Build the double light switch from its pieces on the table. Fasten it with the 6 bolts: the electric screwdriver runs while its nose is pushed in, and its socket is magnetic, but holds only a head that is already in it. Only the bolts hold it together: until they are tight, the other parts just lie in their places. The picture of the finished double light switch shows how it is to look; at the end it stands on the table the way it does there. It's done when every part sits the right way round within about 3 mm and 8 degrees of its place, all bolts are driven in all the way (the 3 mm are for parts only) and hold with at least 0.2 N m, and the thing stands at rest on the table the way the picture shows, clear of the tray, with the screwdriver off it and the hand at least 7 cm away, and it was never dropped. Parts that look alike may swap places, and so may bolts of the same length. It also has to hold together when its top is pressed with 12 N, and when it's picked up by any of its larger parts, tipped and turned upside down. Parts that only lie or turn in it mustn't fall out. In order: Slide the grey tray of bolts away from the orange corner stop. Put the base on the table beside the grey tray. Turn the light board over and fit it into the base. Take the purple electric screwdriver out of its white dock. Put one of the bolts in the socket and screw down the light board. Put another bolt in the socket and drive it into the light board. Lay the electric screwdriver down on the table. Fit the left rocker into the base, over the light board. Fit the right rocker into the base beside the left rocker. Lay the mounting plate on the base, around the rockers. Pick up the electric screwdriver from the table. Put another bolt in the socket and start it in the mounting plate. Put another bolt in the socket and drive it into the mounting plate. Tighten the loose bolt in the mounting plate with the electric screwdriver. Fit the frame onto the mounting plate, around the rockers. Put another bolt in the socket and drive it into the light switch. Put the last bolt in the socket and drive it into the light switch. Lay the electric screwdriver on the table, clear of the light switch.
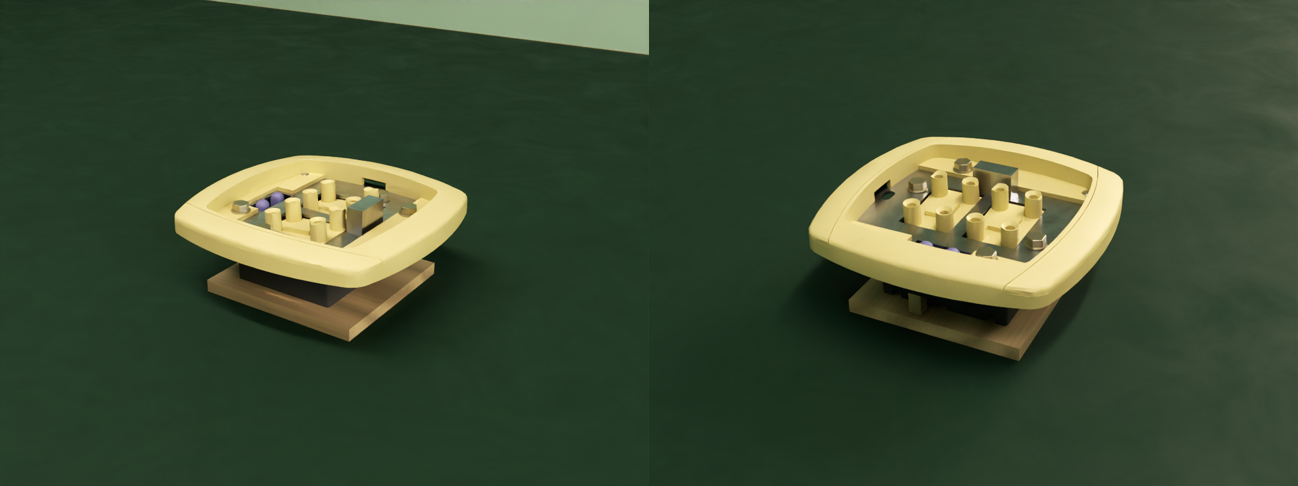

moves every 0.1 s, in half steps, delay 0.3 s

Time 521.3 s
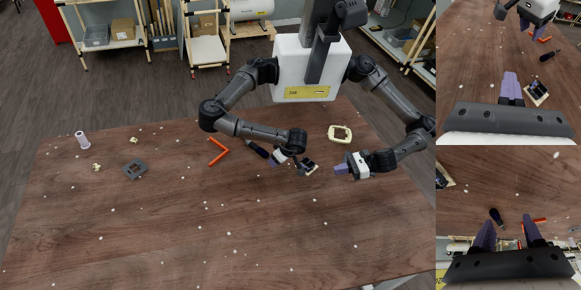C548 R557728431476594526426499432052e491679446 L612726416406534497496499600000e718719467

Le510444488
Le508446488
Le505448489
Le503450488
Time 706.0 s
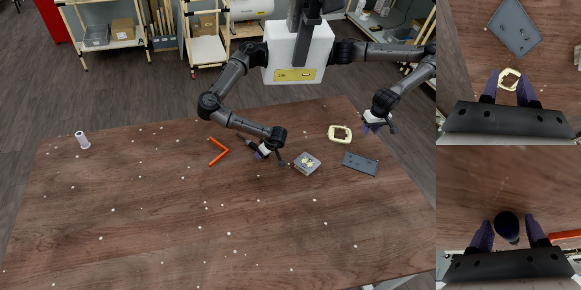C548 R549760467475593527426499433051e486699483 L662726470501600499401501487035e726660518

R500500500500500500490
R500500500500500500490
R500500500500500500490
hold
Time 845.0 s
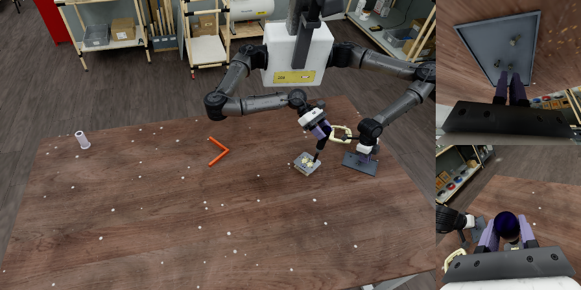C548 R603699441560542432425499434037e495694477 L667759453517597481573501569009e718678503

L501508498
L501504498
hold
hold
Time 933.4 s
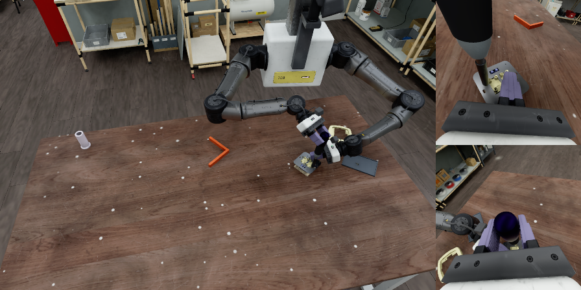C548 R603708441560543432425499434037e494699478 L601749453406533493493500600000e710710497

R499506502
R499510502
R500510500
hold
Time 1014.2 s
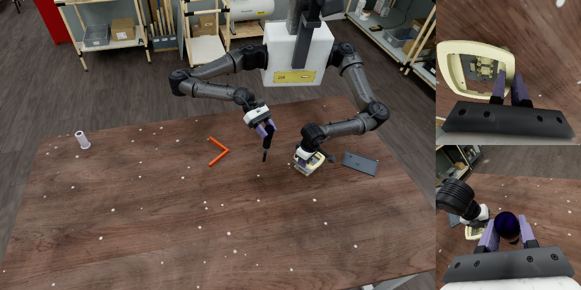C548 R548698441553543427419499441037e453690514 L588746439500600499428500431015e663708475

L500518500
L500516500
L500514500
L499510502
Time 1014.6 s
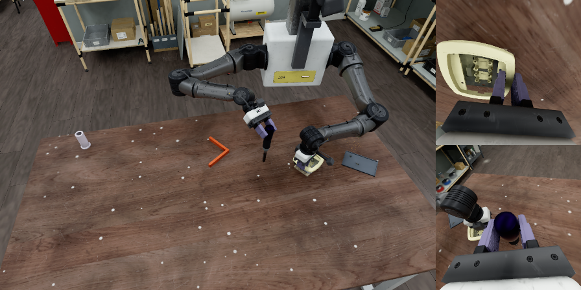C548 R548698441553543427419499441037e453690514 L588751440500600499428500431015e663711476

L499508502
hold
L501502498
hold
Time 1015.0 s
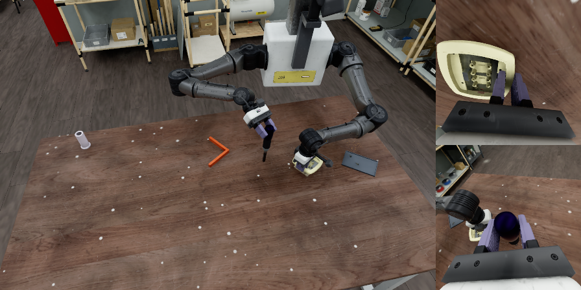C548 R548698441553543427419499441037e453690514 L588754440500600499428500431015e663712476

L499502496500500500500
hold
L499500498
L499500496
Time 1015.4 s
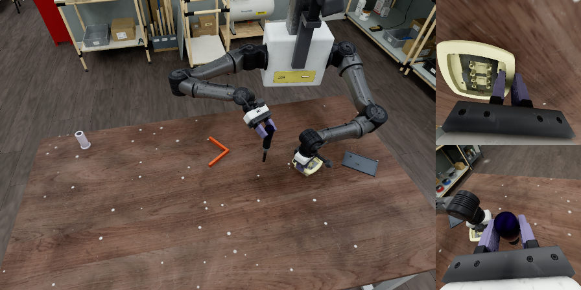C548 R548698441553543427419499441037e453690514 L588754440500600500428500431015e663712476

hold
L501500498
hold
L500500500
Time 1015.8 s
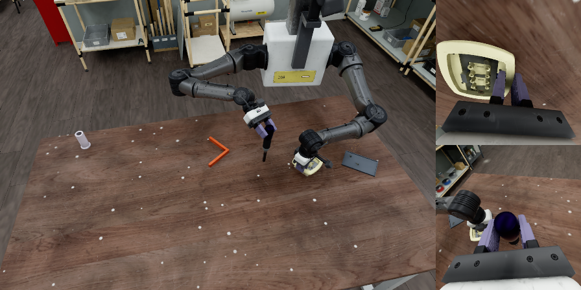C548 R548698441553543427419499441037e453690514 L588754439500600500428500431015e662712476

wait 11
L500500500500500500514
L500502500500500500505
hold
hold
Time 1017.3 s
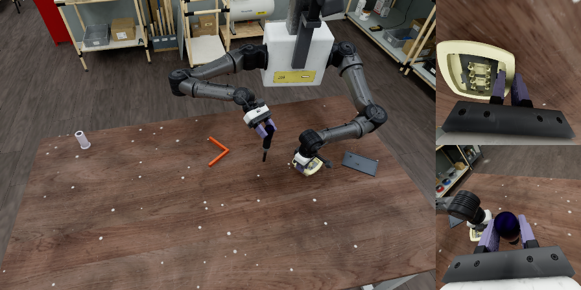C548 R548698441553543427419499441037e453690514 L588754439500600500428500431015e663713476

hold
hold
hold
hold
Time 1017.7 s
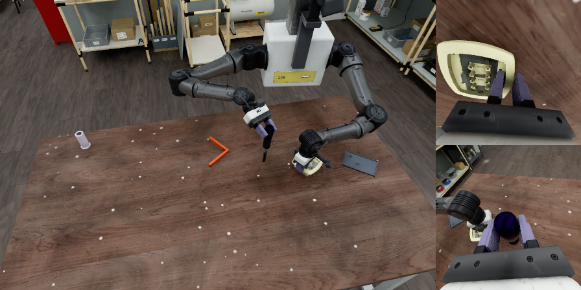C548 R548698441553543427419499441037e453690514 L588754439500600500428500431020e663713476

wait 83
L500498500
L500492500
L502480499
L506468500500502500489
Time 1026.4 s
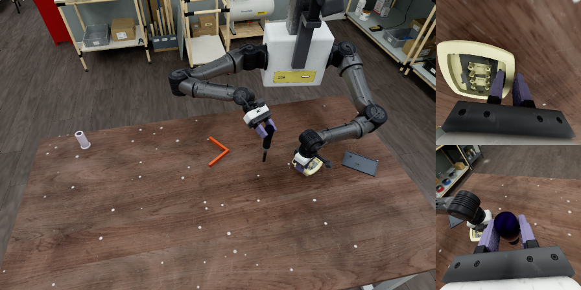C548 R548698441553543427419499441037e453690514 L588754439500600500428500431020e663713476

L522464504502504501500
L540470507503506503500e543482504
L563482512507508504500
L580498517509512505500
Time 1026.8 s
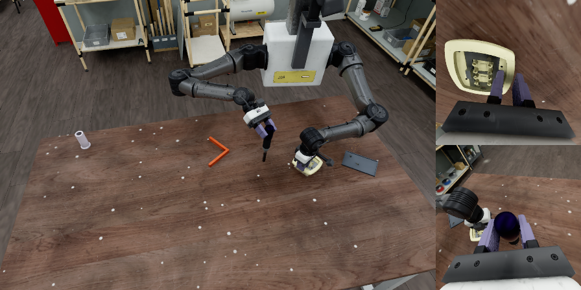C548 R547698441553543427419499441037e453690514 L589749440500600500427500432020e665710476

L588510519509514505500
L589512522509514505500
L591510522509514505500
L594508521509514505500
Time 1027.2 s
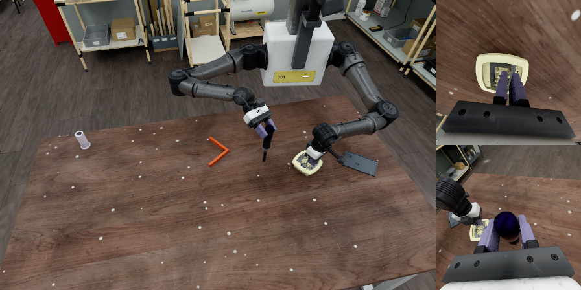C548 R548698441553543427419499441037e453690514 L606747443496600506421501438008e681710480

L594508521509514505500
L594508521509514505500
L592510521509514505500
L590512520508514507500e563492548
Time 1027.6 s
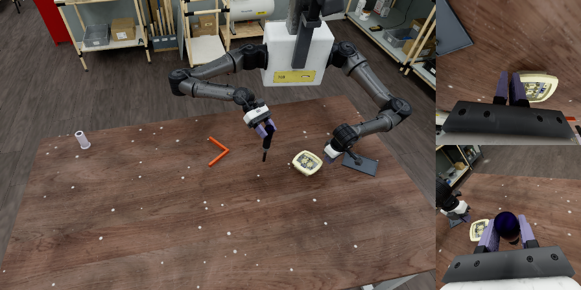C548 R547698441553543427419499441037e453690514 L624749448494599512416501446008e698711489

L584518518509512505500
L575522516507510504500
L555518512505508504500
L536512506504506501500
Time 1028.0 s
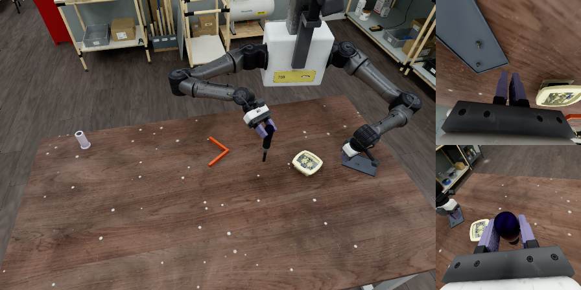C548 R547697441553543427419499441037e453689514 L644751453491598519411501455008e712710499

L518506503
L506502500
hold
hold
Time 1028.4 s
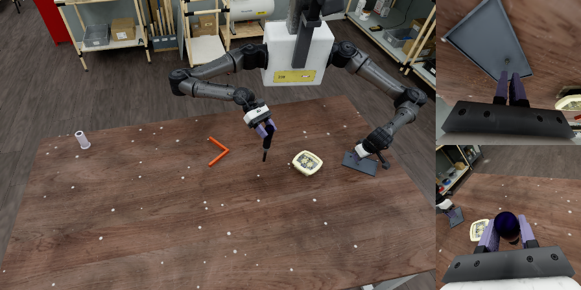C548 R548698441553543427419499441037e453689514 L655755455491597523408501460008e717711504

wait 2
Le501490498
Le504470495
Le507454492
Le505450491
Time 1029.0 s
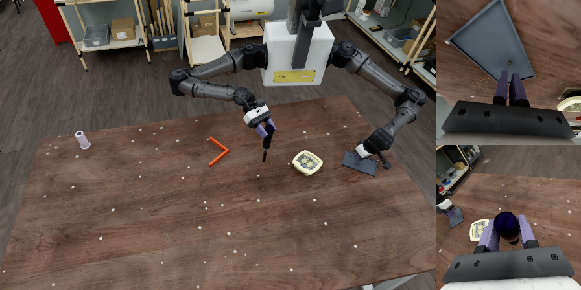C548 R548698441553543427419499441037e453689514 L655755455491597523408501460008e717710504

Le503450490
Le501448490
Le496450491
Le495450490
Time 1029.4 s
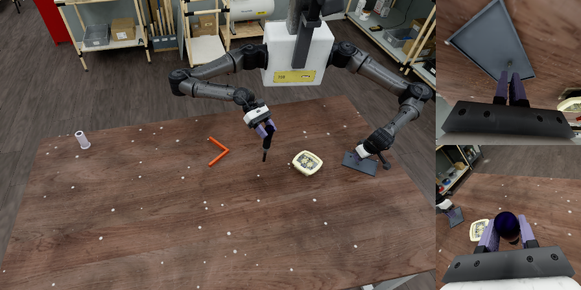C548 R548697441553543427419499441037e453690514 L655755455491597523408501460008e718700502

Le493448490
Le491452489
Re500498500 Le487446488
Le486456490
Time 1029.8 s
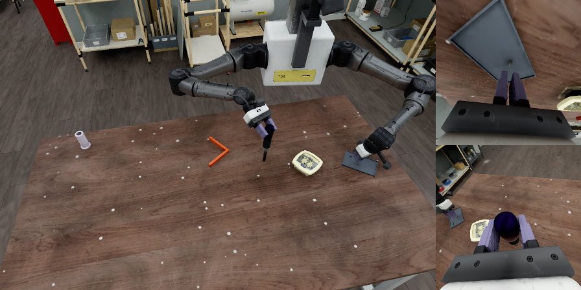C548 R548698441553543427419499441037e453690514 L655755455491597523408501460008e717689500

hold
hold
hold
hold
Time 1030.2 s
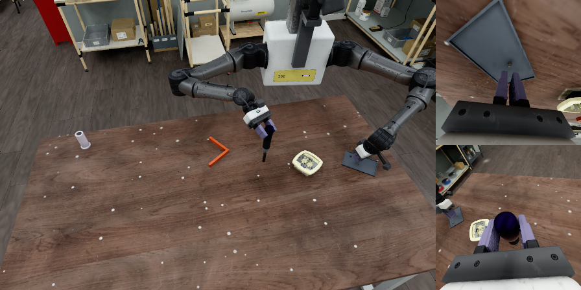C548 R547698441553543427419499441037e453690514 L655755455491597523408501460008e714680498

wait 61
L500502500
L499510502500498500500
L499518504500496500500
L497522503500494500500
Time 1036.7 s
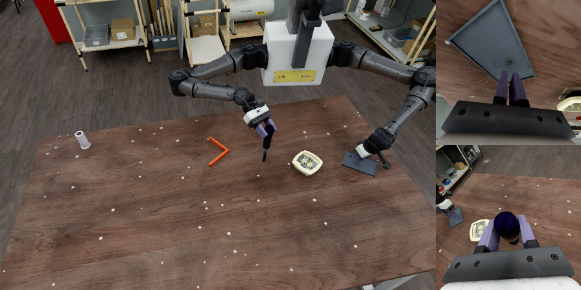C548 R548698441553543427419499441037e453690514 L655755455491597523408501460008e714680498

L497524503500494500500e497506497
Re500496500 L499520504
L499512504
L498508501
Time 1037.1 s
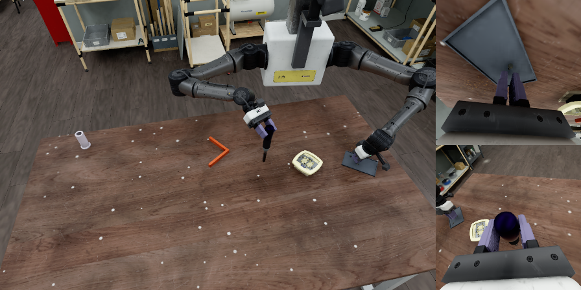C548 R548698441553543427419499441037e453690514 L655759456490597523410501457008e714682498

L498508499
hold
L500502500500500500492
hold
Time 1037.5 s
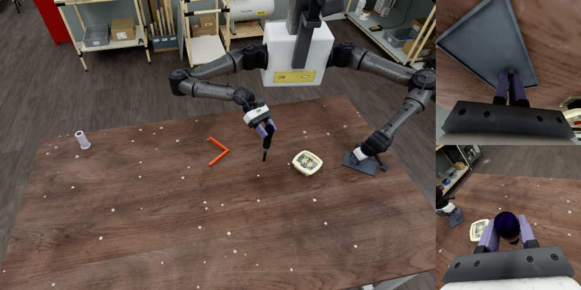C548 R548698441553543427419499441037e453690514 L654762456490597523410501457008e714683497

hold
hold
hold
hold
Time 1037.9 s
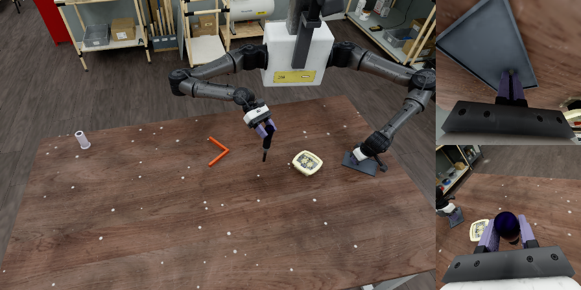C548 R547698441553543427419499441037e453690514 L654762456490597523410501457003e714683497

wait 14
R504498499 L500498500
R512498501 L500492500
R526500503 L499476498502496501500
R543500504500498500500 L497462495502490499500
